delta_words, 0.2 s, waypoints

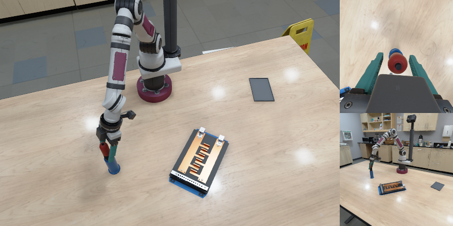R -242 826 427, -27 94 -20, -60 0 80, 55. Camera 972, -2 81 59, 100 2 0

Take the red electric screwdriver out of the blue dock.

R left 4 down 4 near 4 tipaway 0
